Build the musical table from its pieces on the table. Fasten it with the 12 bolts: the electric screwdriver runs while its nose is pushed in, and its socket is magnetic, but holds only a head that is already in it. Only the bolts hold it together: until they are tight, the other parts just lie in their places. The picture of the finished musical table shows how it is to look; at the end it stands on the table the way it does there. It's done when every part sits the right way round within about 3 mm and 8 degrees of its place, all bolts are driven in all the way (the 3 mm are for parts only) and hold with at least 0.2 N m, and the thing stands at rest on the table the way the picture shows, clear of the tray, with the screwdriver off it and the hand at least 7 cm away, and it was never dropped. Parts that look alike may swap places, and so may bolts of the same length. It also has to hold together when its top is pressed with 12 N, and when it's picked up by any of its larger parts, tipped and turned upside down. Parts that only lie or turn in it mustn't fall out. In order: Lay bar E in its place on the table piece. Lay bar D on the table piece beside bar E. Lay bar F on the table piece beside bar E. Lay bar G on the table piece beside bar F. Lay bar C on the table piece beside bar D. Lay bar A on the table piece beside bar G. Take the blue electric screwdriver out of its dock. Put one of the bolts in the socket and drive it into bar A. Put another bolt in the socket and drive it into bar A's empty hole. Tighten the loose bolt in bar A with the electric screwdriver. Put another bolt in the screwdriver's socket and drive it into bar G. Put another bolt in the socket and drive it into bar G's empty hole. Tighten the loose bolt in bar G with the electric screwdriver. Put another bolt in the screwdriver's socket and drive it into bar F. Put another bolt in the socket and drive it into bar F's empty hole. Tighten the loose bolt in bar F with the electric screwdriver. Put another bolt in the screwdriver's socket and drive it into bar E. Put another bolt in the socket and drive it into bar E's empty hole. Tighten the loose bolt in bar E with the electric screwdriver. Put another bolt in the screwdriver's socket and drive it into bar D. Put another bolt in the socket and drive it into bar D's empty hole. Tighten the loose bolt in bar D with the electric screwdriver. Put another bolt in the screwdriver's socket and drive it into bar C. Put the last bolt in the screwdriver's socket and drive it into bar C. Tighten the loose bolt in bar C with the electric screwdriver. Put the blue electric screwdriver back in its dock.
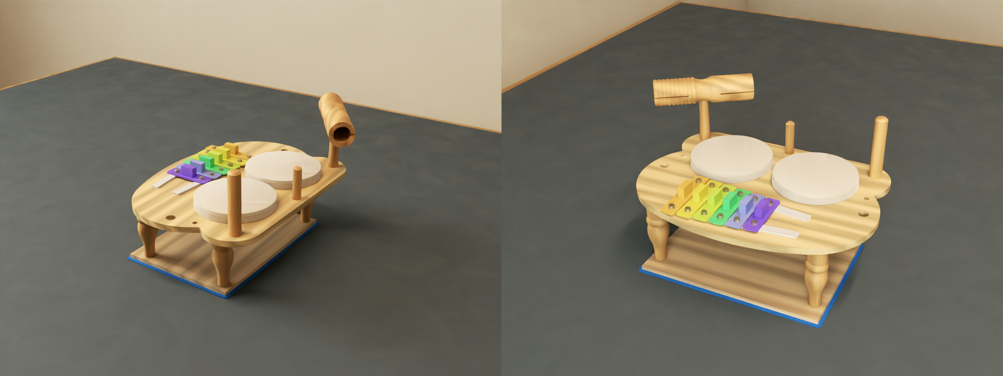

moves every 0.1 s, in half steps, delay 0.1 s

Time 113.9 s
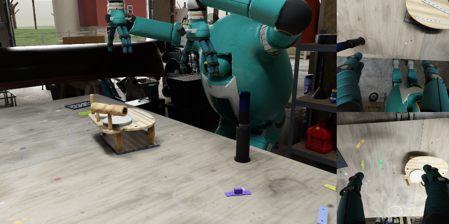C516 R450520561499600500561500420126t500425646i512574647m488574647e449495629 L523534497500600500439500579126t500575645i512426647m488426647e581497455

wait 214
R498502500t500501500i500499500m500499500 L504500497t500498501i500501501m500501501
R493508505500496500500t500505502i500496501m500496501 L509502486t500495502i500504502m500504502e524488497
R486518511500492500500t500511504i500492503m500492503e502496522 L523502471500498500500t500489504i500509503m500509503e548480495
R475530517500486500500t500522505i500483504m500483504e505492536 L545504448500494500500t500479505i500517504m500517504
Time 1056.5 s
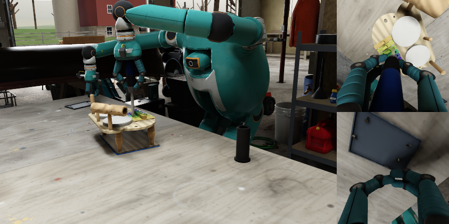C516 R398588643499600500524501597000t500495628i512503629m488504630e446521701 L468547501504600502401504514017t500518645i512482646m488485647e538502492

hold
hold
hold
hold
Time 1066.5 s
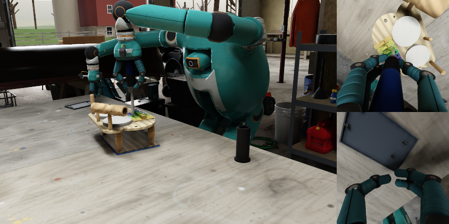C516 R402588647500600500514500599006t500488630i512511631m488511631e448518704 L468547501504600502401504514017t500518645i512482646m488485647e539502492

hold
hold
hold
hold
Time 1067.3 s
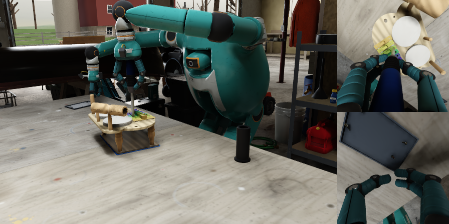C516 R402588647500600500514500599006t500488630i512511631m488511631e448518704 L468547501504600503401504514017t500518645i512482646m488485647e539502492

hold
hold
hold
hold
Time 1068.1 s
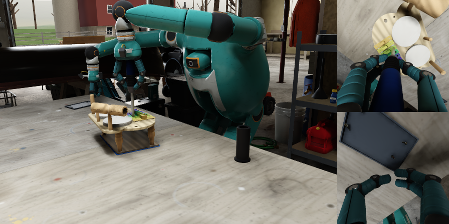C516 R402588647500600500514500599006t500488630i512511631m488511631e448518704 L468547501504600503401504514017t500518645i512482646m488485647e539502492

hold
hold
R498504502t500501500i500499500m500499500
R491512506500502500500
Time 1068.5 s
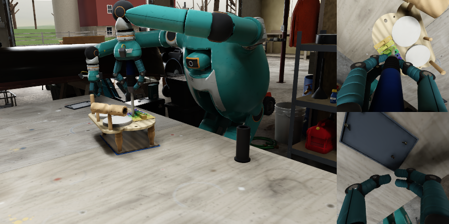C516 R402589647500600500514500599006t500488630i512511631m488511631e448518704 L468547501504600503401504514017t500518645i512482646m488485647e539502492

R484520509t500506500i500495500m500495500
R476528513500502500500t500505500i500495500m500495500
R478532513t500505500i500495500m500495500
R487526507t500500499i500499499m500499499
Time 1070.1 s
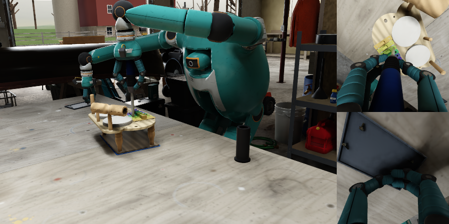C516 R393595646500600500515500599000t500494628i512505630m488505630e445525698 L468547501504600503401504514017t500518645i512482646m488485647e539502492

R527470495
R527474493
R519484494
R509494496
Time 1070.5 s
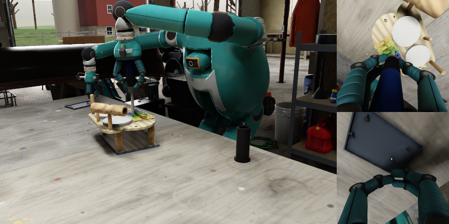C516 R399589645499600500515500599000t500494628i512505630m488505630e447521701 L468547501504600503401504514017t500518645i512482646m488485647e539502492

hold
hold
hold
hold
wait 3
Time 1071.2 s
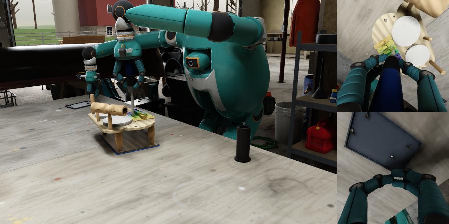C516 R399589645500600500515500599000t500494628i512505630m488505630e447521701 L468547501504600502401504514017t500518645i512482646m488485647e539502492

hold
hold
hold
hold
hold
hold
hold
Lm500514494
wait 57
R498500500
R494504501
R486512503
R476522505t500499500i500501500m500501500
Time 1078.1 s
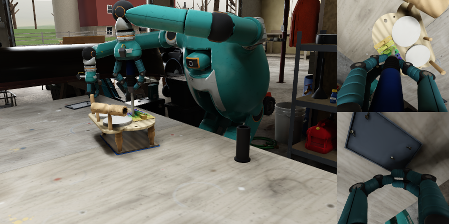C516 R398590645500600500515500599000t500494628i512505630m488505630e446522700 L468547501504600502401504514017t500518645i512482646m488485647e539502492

R473528507t500495501i500505501m500505501
R479528506500498500500t500493501i500507501m500506501
R487524505
R495516503m500503500
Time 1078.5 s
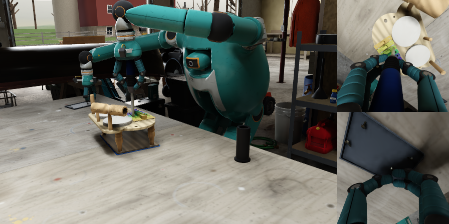C516 R393596646500600500514500599003t500489629i512509631m488509631e445526698 L468547501504600502401504514017t500518645i512482646m488485647e539502492

R498510500
R500506500
hold
hold
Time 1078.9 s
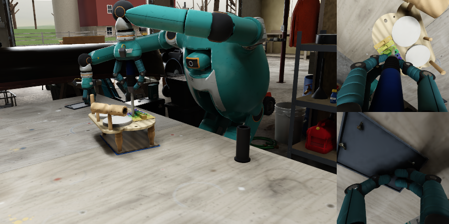C516 R393598646500600500514500599007t500487629i512512631m488511630e445527698 L468547501504600502401504514017t500518645i512482646m488485647e539502492

hold
R500500500
Li500527486
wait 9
Rt500506500i500494499m500495500
hold
Ri500495500m500495500
Rt500499500i500499500m500499500
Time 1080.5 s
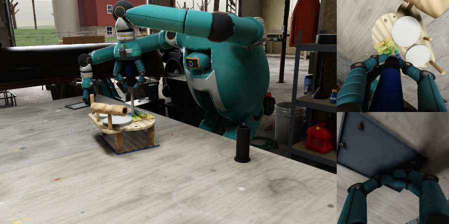C516 R393598646500600500514500599000t500493629i512507631m488507631e445527698 L468547501504600502401504514017t500518645i512482646m488485647e539502492

Rt500501499i500499499m500499499
Rt500502499i500498499m500498499
Rt500503499i500498499
hold
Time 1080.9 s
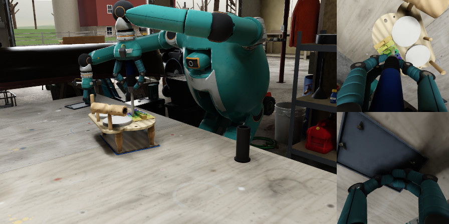C516 R393598646500600500514500599000t500493629i512507631m488505630e445527698 L468547501504600502401504514017t500518645i512482646m488485647e539502492

Ri500497499
hold
R500498500
R502494500
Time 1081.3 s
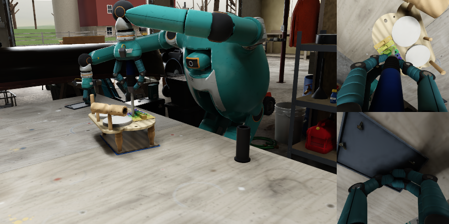C516 R393597646500600500514500599000t500493629i512507631m488505630e445527698 L468547501504600503401504514017t500518645i512482646m488485647e539502492

R502486500i500497498m500499500
R500478498
R500476498
R500480498
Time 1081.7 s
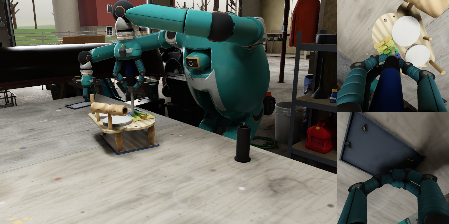C516 R393593646500600500514500599000t500493629i512507631m488504630e445525698 L468547501504600502401504514017t500518645i512482646m488485647e539502492

R500486500
R500492500i500496498
hold
hold
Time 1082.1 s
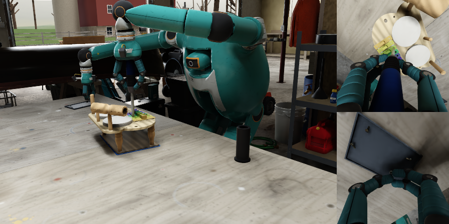C516 R393591646500600500514500599000t500493629i512507631m488504630e445524698 L468547501504600502401504514017t500518645i512482646m488485647e539502492

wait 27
Ri500496497
hold
hold
hold
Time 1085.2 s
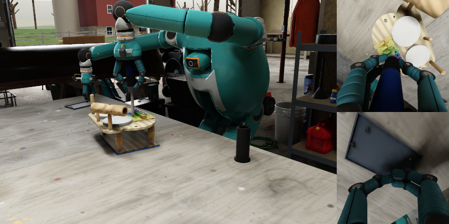C516 R393591646500600500514500599000t500493630i512506631m488504630e445524698 L468547501504600502401504514017t500518645i512482646m488485647e539502492

hold
R500504500
R500508500
R500514502
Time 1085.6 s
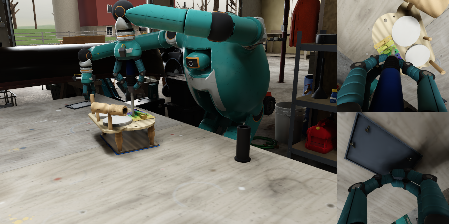C516 R393593646500600500514500599000t500493630i512506631m488504630e445524698 L468547501504600502401504514017t500518645i512482646m488485647e539502492

R500518502i500496498
R500522502
R500520500
R500514500
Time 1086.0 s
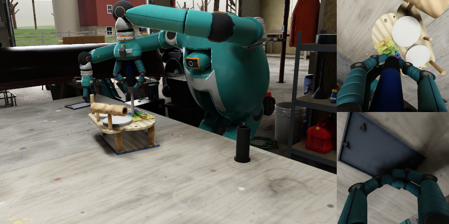C516 R393596646500600500514500599000t500493630i512506631m488504630e445526698 L468547501504600502401504514017t500518645i512482646m488485647e539502492

R500506500t500501499i500498499
Rt500501500i500499500
Rt500499500i500501500m500501500
R500500500t500497500i500503500m500503500
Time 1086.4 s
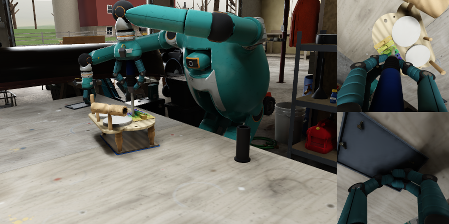C516 R393597646500600500514500599000t500492630i512507631m488504630e445527698 L468547501504600502401504514017t500518645i512482646m488485647e539502492

Rt500495500i500505500m500505500
Rm500506500
Rm500505501
hold
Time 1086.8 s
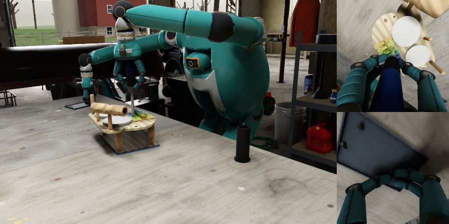C516 R393597646500600500514500599005t500488630i512511631m488510630e445527698 L468547501504600503401504514017t500518645i512482646m488485647e539502492

hold
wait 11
R500496500
R502488498
R507480496e503496505
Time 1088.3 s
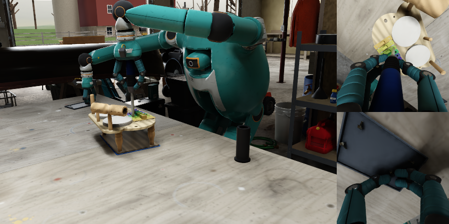C516 R393596646500600500514500599006t500488630i512511631m488511631e445526698 L468547501504600502401504514017t500518645i512482646m488485647e539502492

R518474497
R527472495
R529470492
R523478493
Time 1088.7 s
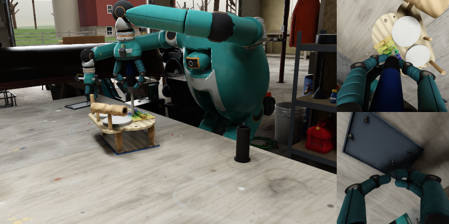C516 R399589644499600500514500599006t500488630i512511631m488511631e446522701 L468547501504600503401504514017t500518645i512482646m488485647e539502492

R513488495
R506496499 Lm500514495
R502498500
hold
hold
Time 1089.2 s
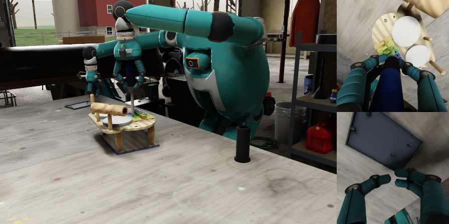C516 R400588644500600500514500599006t500488630i512511631m488511631e447521701 L468547501504600502401504514017t500518645i512482646m488485647e539502492

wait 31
Lm500515494
hold
hold
hold
hold
hold
hold
Li500527487
hold
hold
hold
hold
hold
hold
hold
hold
hold
hold
hold
hold
hold
hold
hold
hold
hold
hold
hold
hold
R498502500500502500500
R494504501500506500500
R488510502500514500500
R478520504500524500500
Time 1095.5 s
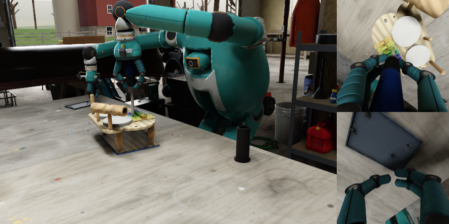C516 R398589644500600500520500598006t500488630i512511631m488511631e447522701 L468547501504600502401504514017t500518645i512482646m488485647e539502492

R473528505500532500500
R474530505500530500500
R478528504500524502500
R488520502
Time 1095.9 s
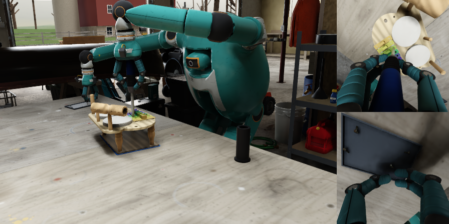C516 R394595645500600500538500592006t500488630i512511631m488511631e445527698 L468547501504600502401504514017t500518645i512482646m488485647e539502492

R495512503500504500500
R498508502
hold
hold
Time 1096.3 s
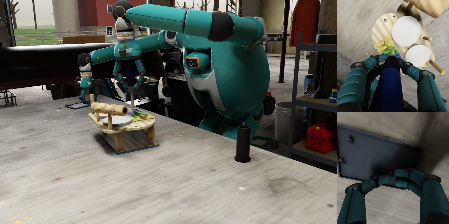C516 R392598646500600500542500591006t500488630i512511631m488511631e445528697 L468547501504600502401504514017t500518645i512482646m488485647e539502492

hold
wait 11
R500502500t500506500i500495500m500495500
hold
Ri500495500m500495500
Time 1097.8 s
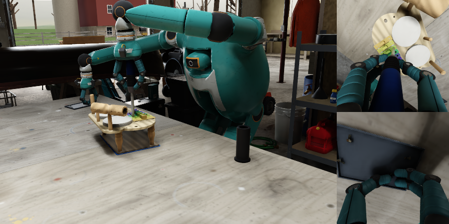C516 R392598646500600500542500591000t500492630i512508631m488508631e445528697 L468547501504600502401504514017t500518645i512482646m488485647e539502492

Rt500500499i500499500m500499500
Rt500502499i500498499m500498499
Rt500502498i500498498
Rm500498499
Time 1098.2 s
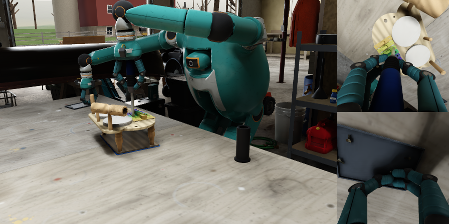C516 R392598646500600500542500591000t500494628i512506630m488506630e445528697 L468547501504600502401504514017t500518645i512482646m488485647e539502492

Ri500498499
hold
hold
hold
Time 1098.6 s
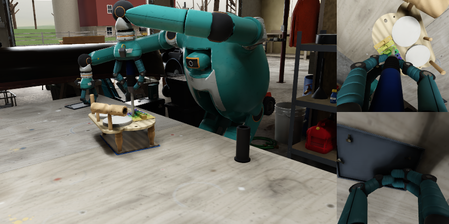C516 R392598646500600500542500591000t500494628i512505629m488505630e445528697 L468547501504600502401504514017t500518645i512482646m488485647e539502492

Rt500501500
R500496500
R500490502
R502484502
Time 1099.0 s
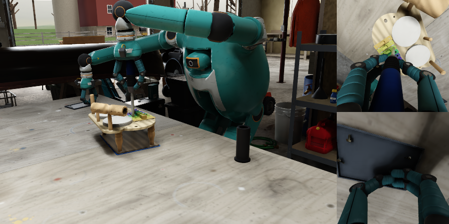C516 R392597646500600500542500591000t500495628i512505630m488505630e445528697 L468547501504600502401504514017t500518645i512482646m488485647e539502492

R502478500
R502476500
R500478498
R500486500
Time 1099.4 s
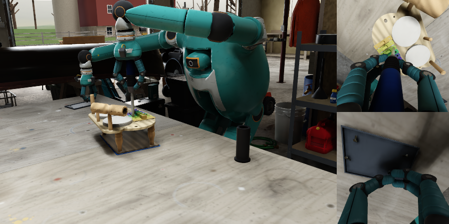C516 R393592646500600500542500591000t500495628i512505630m488505630e445525698 L468547501504600502401504514017t500518645i512482646m488485647e539502492

R500494500
hold
R500500500
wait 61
R500496500 L500496500
R500490500 L500488502
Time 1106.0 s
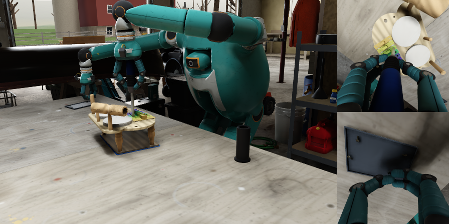C516 R393591646500600500542500591000t500495628i512505630m488505630e445525698 L468547501504600502401504514017t500518645i512482646m488485647e539502492

R505482493498494498500 L505478503
R513478485493486495500 L514472507
R520478476488478490500 L527480513e524476487
R524480465483470487500 L543490524
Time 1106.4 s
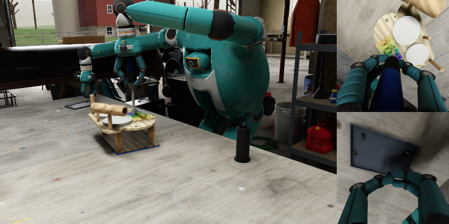C516 R395587643504600496533503594000t500495628i512505630m488505630e445523698 L471543503504600502401503514017t500518645i512482646m488485647e541499491

R528482458479466488500 L548502525500500498500
R532482457477466488500 L534516518
R535486458477466488500 L516522509
R532486455478466490500 L505514503
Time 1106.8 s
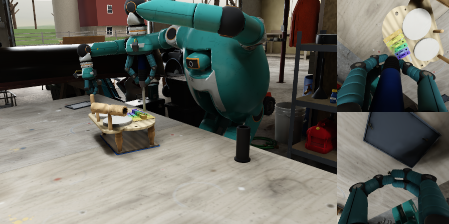C516 R402583633516597482508517598000t500495628i512505630m488505630e445525697 L478546507504600502401504514017t500518645i512482646m488485647e547500488

R531486453476466491500
R534486455474468491500 L502500498
R534488457474468493500
R532492455473468495500 L502500500
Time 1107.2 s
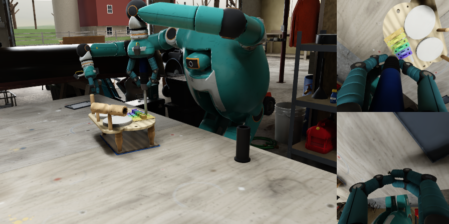C516 R409580624526592471488533594000t500495628i512505630m488505630e444529695 L478546507505600502401504514017t500518645i512482646m488485647e547500487

R532490455471470496500
R534488455471470496500 L502498502
R536488456471470498500
R535486458469472498500 L498500500
